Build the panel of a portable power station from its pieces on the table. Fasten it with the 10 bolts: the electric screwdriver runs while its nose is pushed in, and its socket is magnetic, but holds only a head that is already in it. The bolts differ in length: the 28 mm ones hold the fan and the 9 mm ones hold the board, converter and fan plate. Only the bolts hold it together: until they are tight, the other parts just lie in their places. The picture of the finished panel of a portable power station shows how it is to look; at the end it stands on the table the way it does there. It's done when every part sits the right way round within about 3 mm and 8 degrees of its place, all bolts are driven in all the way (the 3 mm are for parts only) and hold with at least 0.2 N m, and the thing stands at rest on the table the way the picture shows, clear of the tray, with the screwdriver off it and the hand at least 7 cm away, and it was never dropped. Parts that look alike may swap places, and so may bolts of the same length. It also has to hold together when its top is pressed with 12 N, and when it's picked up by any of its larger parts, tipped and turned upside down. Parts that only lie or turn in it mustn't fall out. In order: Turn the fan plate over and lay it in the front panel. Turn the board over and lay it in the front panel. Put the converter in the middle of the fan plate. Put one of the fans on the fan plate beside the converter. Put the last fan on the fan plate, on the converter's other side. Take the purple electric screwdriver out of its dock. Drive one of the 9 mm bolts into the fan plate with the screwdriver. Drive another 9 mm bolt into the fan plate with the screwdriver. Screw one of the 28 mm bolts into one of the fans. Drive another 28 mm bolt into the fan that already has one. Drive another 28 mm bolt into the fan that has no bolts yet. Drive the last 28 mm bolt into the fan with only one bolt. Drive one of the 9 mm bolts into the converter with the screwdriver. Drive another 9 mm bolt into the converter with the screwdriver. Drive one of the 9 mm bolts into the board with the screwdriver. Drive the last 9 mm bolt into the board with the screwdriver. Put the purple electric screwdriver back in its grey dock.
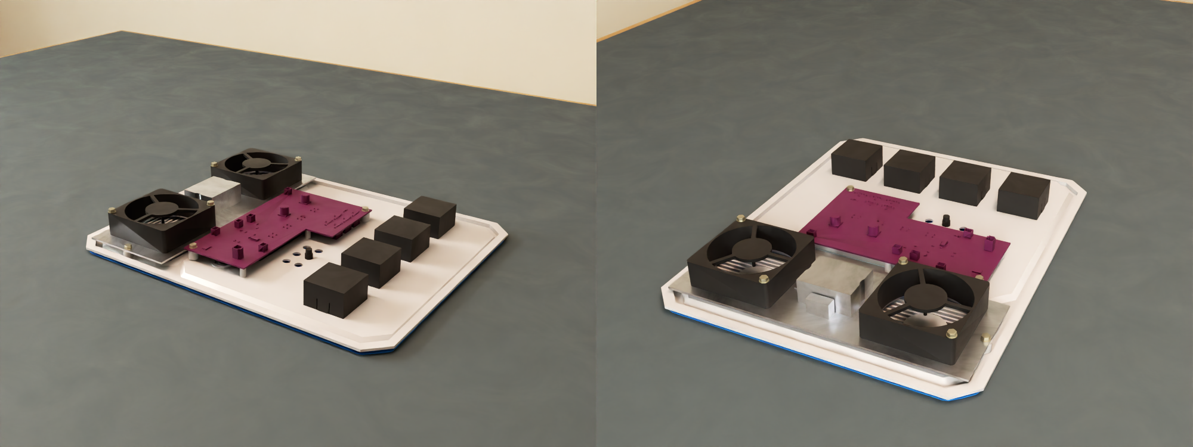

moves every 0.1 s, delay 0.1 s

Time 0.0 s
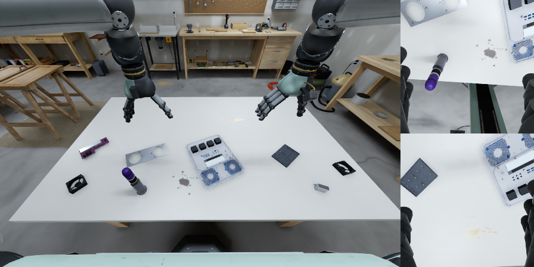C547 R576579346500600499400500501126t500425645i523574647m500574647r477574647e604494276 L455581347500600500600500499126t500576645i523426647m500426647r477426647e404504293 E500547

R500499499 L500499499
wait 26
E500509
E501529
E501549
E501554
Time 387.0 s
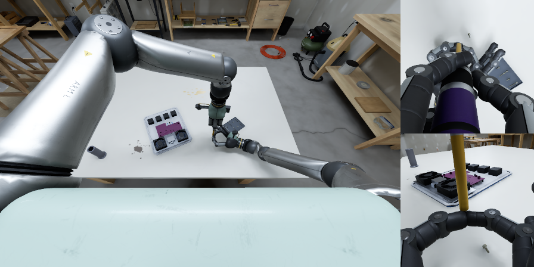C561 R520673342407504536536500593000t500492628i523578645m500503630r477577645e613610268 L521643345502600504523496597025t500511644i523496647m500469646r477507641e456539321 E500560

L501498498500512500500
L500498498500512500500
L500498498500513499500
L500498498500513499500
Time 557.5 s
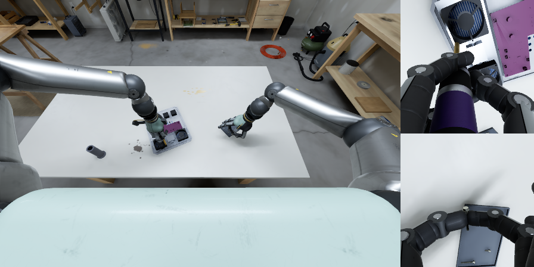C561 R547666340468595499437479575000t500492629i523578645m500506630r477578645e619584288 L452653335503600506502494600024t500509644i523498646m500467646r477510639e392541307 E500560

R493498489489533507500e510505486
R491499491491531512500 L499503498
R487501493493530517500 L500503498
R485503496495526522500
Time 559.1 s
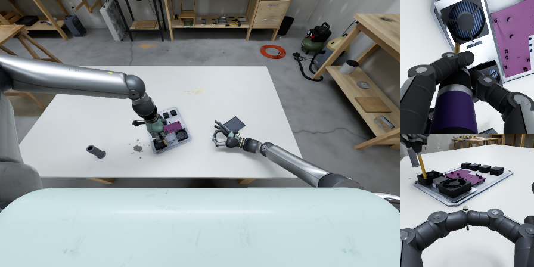C561 R520671342406503535535501594000t500492629i523578645m500506630r477578645e611616259 L452653335503600506502494600024t500509644i523498647m500467646r477510640e392542307 E500560

hold
hold
hold
R500499499
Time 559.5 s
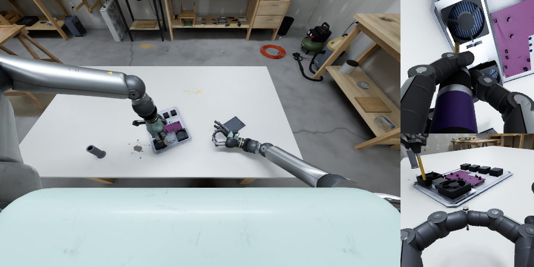C561 R520671343407503536536501593000t500492629i523578645m500506630r477578645e611616259 L452653335503600506502494600024t500509644i523498647m500467646r477510640e392542307 E500560

hold
L500503498
hold
hold
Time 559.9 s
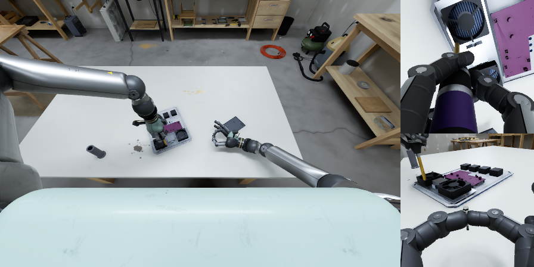C561 R520671343407503536536501593000t500492629i523578645m500506630r477578645e611616259 L452653335503600506502494600024t500509644i523498647m500467646r477510640e392542307 E500560

hold
hold
hold
Li500502499r500499500
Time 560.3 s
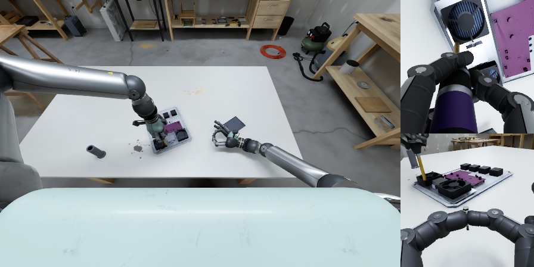C561 R520671342407503536536501593000t500492629i523578645m500506630r477578645e611616259 L452654335503600506501494600024t500509644i523498647m500467646r477510640e392542307 E500560

Li500501500
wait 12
Lr500500501
Li500501499
hold
hold
Lr500501499
hold
hold
hold
hold
hold
hold
hold
hold
hold
hold
hold
L499501498
L499499498
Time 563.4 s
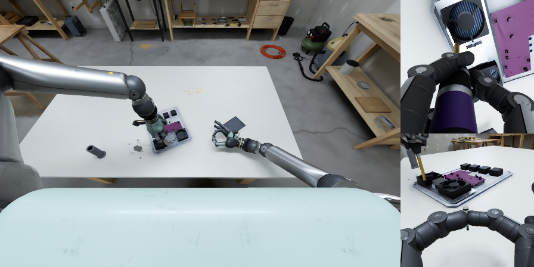C561 R520671342407503536536501593000t500492629i523578645m500506630r477578645e611616259 L452653335503600506502494600024t500509644i523498646m500467646r477510640e392542307 E500560

L500497498
L500496498
L500495499
L500493499
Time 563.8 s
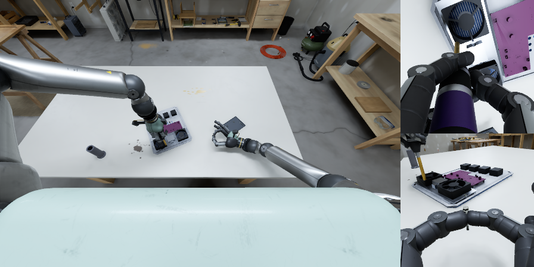C561 R520671342407503536536501593000t500492629i523578645m500506630r477578645e611616258 L452652335503600506502494600024t500509644i523498646m500467646r477510640e391541306 E500560

L500491498
L500491498
L501488499
L502483500500499500500
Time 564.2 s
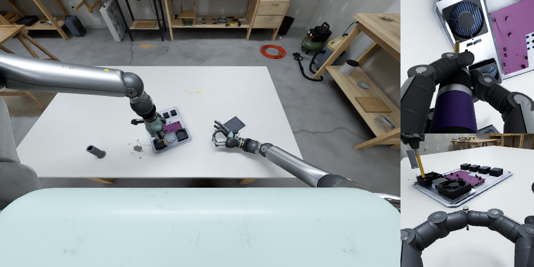C561 R520671342407503536536501593000t500492629i523578645m500506630r477578645e611616259 L452649335504600506502493600024t500509644i523498646m500467646r477510640e391539306 E500560

L511481501500497500500
L524483503500494500500e521489513
L535486505499492501500
L542488506499490501500
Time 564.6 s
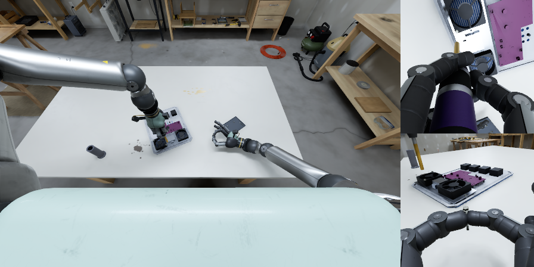C561 R520672342407503536536501593000t500492629i523578645m500506630r477578645e611616259 L459643336503600507495493600024t500509644i523498646m500467646r477510640e399535310 E500560

L546491506500489500500
L547492506501489500500
L546493505500489500500e544500516
L546493506500489499500
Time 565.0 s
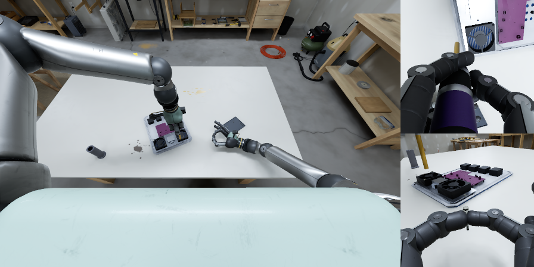C561 R520672342407503536536501593000t500492629i523578645m500506630r477578645e611617258 L479639339501600507479494598024t500509644i523498646m500467646r477510640e417535318 E500560

L547492507500489499500
L545492506500489500500
L546492506501489500500
L543492505501489500500e545500503
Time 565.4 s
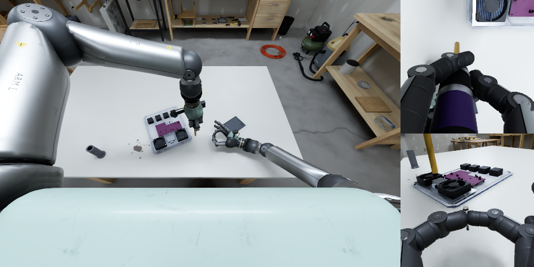C561 R520671342407503536536501593000t500492629i523578645m500506630r477578645e611616258 L500636342500600507463494593024t500509644i523498646m500467646r477510640e436536321 E500560

L539493504500491499500e542494500
L532494504500492499500e537491497
L522495503501494500500
L513497501501496500500
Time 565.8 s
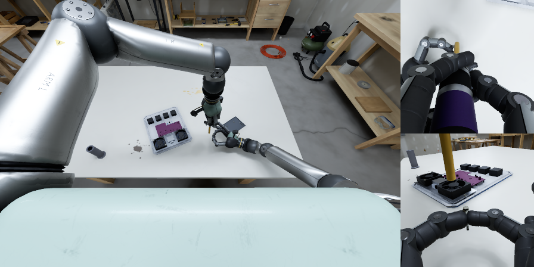C561 R520671342407503536536501593000t500492629i523578645m500506630r477578645e611616258 L516634344499600507450493587024t500509644i523498646m500467646r477510640e451533320 E500560

L506497501
L501498500
hold
hold
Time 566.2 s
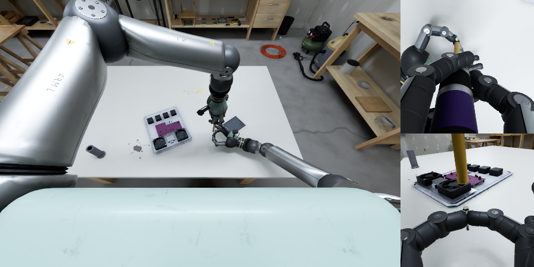C561 R520671342407503536536501593000t500492629i523578645m500506630r477578645e611616258 L519633345499600508448493585024t500509644i523498646m500467646r477510640e454533320 E500560

hold
hold
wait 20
L499501498500502500500
L499505499500504500500
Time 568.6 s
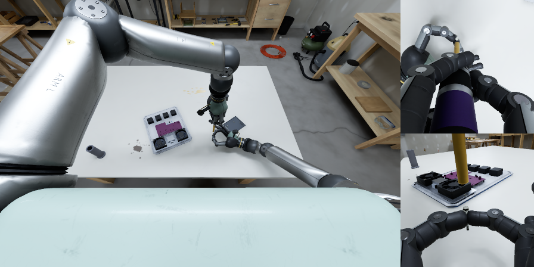C561 R520671342407503536536501593000t500492629i523578645m500506630r477578645e611616258 L519634345499600508449493586024t500509644i523498646m500467646r477510640e454533320 E500560

L499510499500508499500
L500513499500511499500
L499511499500509500500
L500507499
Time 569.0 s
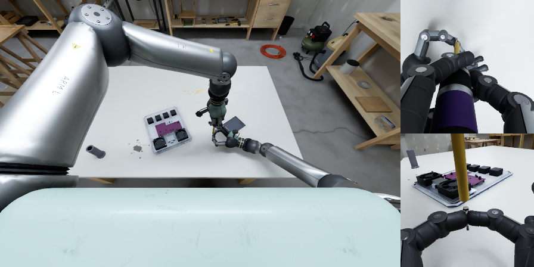C561 R520671342407503536536501593000t500492629i523578645m500506630r477578645e611616258 L519639345501600508461493592024t500509644i523498646m500467646r477510640e454536321 E500560

L500503499
L500501499
L499499499
L498499497
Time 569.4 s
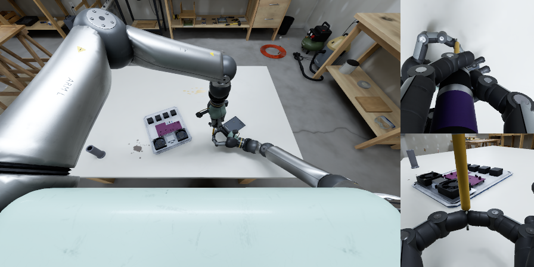C561 R520671342407503536536501593000t500492629i523578645m500506630r477578645e611616258 L519641345501600508461493592024t500509644i523498646m500467646r477510640e454537321 E500560

L499499498
L501499499
L499499499500497500500
L497499498500493499500
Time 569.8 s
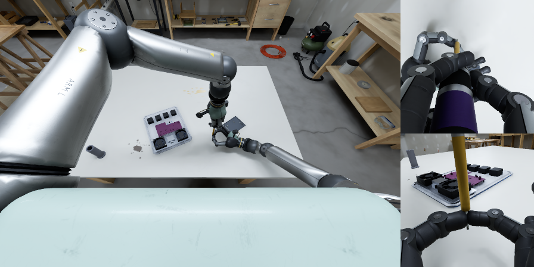C561 R520671342407503536536501593000t500492629i523578645m500506630r477578645e611616258 L519641345500600508459493591024t500509644i523498646m500467646r477510640e455537321 E500560

L497499498500492499500
L499499497500494500500
L500498499500501500500
L500498500500510500500
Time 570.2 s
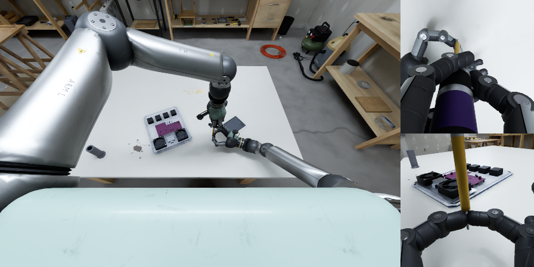C561 R520671342407503536536501593000t500492629i523578645m500506630r477578645e611616258 L519641345500600508454493588024t500509644i523498646m500467646r477510640e454538321 E500560

L500499500500515500500e502495499
L500499499500515500500
L500499499500507500500
L499499499500496499500
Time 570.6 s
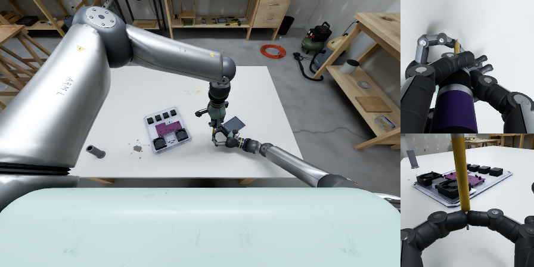C561 R520671342407503536536501593000t500492629i523578645m500506630r477578645e611616258 L520641345501600508470493595024t500509644i523498646m500467646r477510640e455536321 E500560

L498499499500493499500
hold
R499498499 L499498499
L499496499500500500500
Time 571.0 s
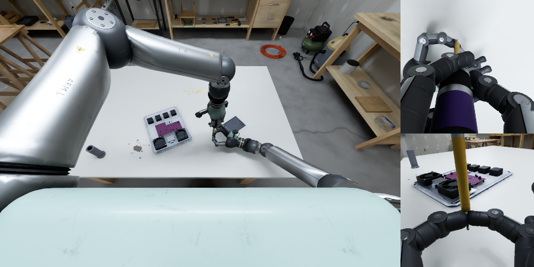C561 R520671342407503536536501593000t500492629i523578645m500506630r477578645e611616258 L519641345501600508464493593024t500509644i523498646m500467646r477510640e454537321 E500560

hold
hold
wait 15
R499500499t500503498m500495497
Rt500501499m500498499
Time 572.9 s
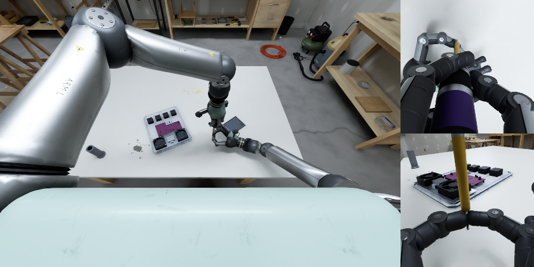C561 R520671342407503536536501593000t500492629i523578645m500506630r477578645e611616258 L519641345501600508464493593024t500509644i523498646m500467646r477510640e454537321 E500560

Rt500499500m500501500
Rt500497500i500509495m500503500r500509495
Rt500494500i500514492m500506500r500514492
Ri500514492r500514492 Li500500501
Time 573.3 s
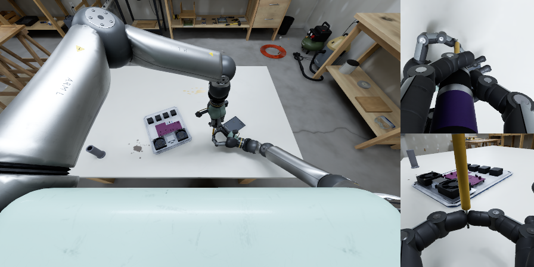C561 R520671342407503536536501593000t500490629i523582643m500508630r477582643e611616258 L519641345501600508464493593024t500509644i523498646m500467646r477510640e454536321 E500560

Ri500513491r500513491
Ri500511492r500511492 Li500501500
Ri500509493r500509494
Ri500506495
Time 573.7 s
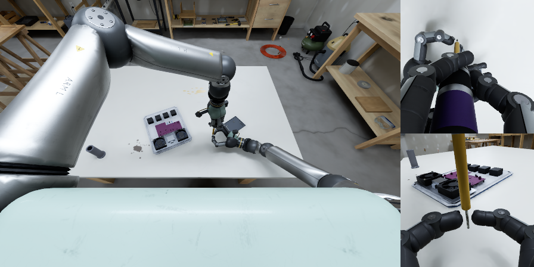C561 R520671342407503536536501593009t500486629i523598633m500512630r477598633e611616258 L519641345501600508464493593024t500509644i523498647m500467646r477510640e454536321 E500560

Rr500503497 L498497499
L495495500
R500498499500500499500 L491492501
R504497498499500496500 L481491503500502500500
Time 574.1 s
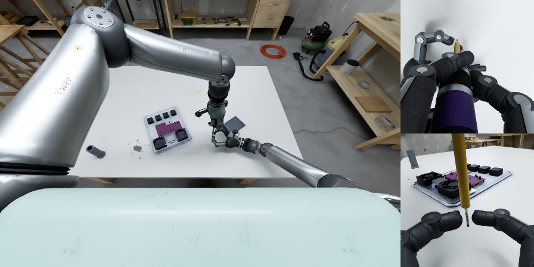C561 R520671342407503536536501593009t500486629i523602629m500512630r477602630e611616258 L518640345501600508464493593024t500509644i523498647m500467646r477510640e452535321 E500560

R509496495498500492500 L471492505500505500500
R515493492496499484500 L462496507500507500500
R520491491495498477500 L456500507499509500500e465493499
R521491491496495472500 L453501507499509500500
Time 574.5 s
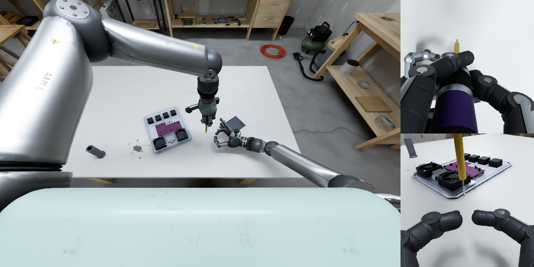C561 R525669340409522534535499594009t500486629i523602629m500512630r477602629e621607256 L505638348502600508472493596024t500509644i523498647m500467646r477510640e439532321 E500560

R521491492497492468500 L451500508500509500500
R519492493497489467500 L451501508500510500500
R517492494497486467500 L451501507500510500500
R517493495498483468500 L452502506500509500500e467496490
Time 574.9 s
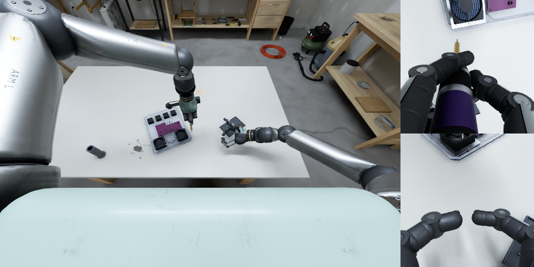C561 R535668337425563521520491598009t500486629i523602629m500512630r477602629e629593265 L484639353503600507487494599024t500509644i523498647m500467646r477510640e421531318 E500560

R517493497500480470500e489482542 L454502506500509500500
R515495499503476474500 L460500505500508500500
R513496502505472479500 L468500504500506500500
R511499504507469484500 L481503502500503500500i500502499
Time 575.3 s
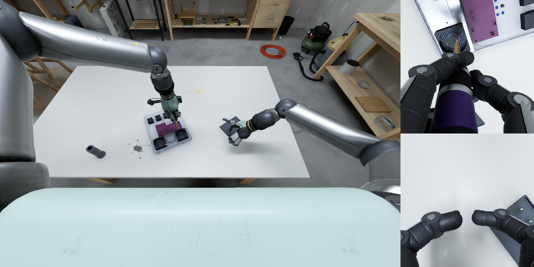C561 R543666335454588504484487598009t500486629i523602629m500512630r477602629e624586280 L466640356504600506499494600024t500509644i523498647m500467646r477510640e410529314 E500560

R509500506509467488500 L492506500
R507501507511466492500
R506501508512465495500 Li500501499
R506501508512465497500
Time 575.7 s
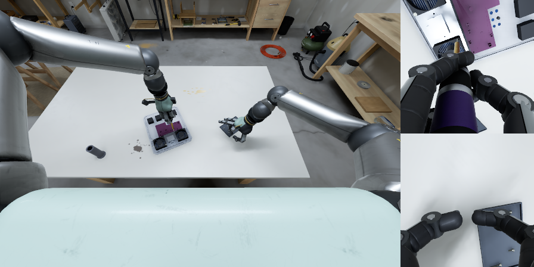C561 R548666338468595499437479575009t500486629i523602629m500512630r477602629e620583287 L463642356504600506501494600024t500509644i523498647m500467646r477510640e408531313 E500560

R506502509512465497500 L500498499500501500500
R506501510512465497500 Li500501500
R506502509511465497500e495491510
R506502509511465496500
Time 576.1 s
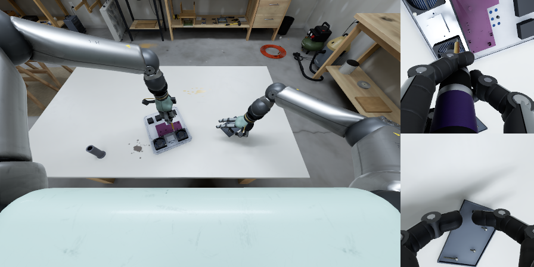C561 R551667343472596500408473528009t500486629i523602629m500512630r477602629e619580291 L463642356504600506502494600024t500509644i523498647m500467646r477510640e409531314 E500560

R506502509511465496500
R505501508510465497500
R506501509510464496500
R506502509509465496500
